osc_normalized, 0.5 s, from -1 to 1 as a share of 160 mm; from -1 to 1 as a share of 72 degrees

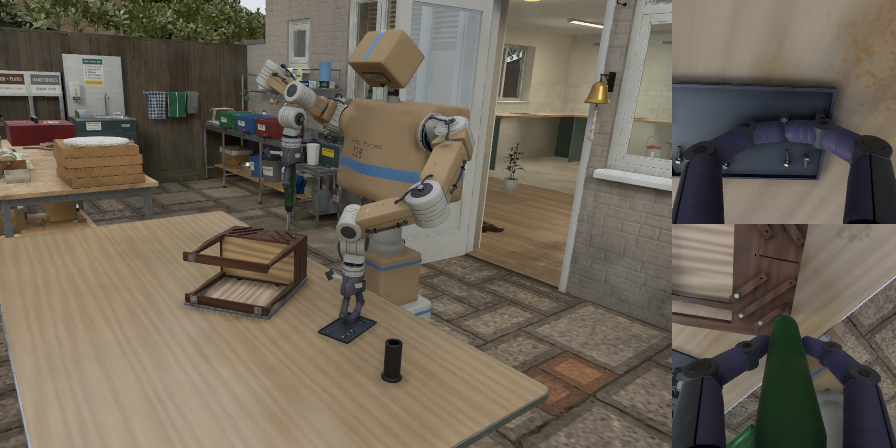R 322 -119 297, 1 -4 -100, -70 -71 2, 22, tips 0 -18 145, 0 21 145. L 328 241 -1, 0 0 -100, -91 -41 0, 0, tips 0 8 128, 0 -7 128. Base. Camera 1124 1257 654, -56 -78 -28, -82 57 4

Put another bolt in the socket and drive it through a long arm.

[-0.001, -0.003, -0.002, 0.000, 0.000, 0.000, 0.88, 0.000, 0.000, 0.000, 0.000, 0.000, 0.000, -0.002, 0.004, 0.012, 0.000, 0.000, 0.000, 1.00, 0.000, -0.010, -0.001, 0.000, 0.006, -0.006, 0.000, 0.000, 0.000]
